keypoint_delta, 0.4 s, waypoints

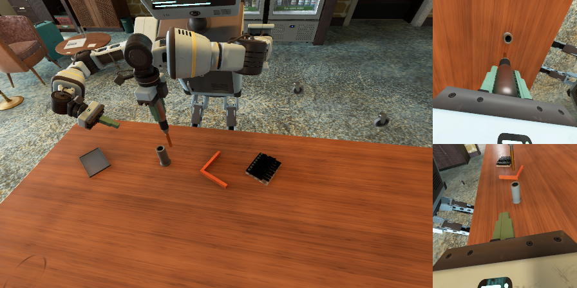R -447 552 620, 86 50 -12, -14 0 -99, 0. L -212 429 530, 0 100 0, 21 0 98, 34. Base. Camera 717, -4 74 67, 100 5 0

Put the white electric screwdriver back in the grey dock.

R501499501501501502499501494 L501499501492500466507499532 B498457490
